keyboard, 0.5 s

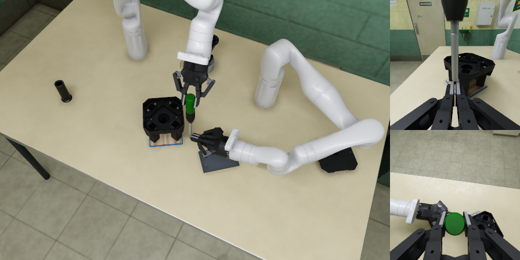R -10 863 641, -15 85 -50, -96 0 30, 31. L 11 1088 628, -89 20 42, 43 0 90, 2. Camera 1987, 0 85 52, 100 -1 0

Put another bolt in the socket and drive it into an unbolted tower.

R> x31 L> f1 z15
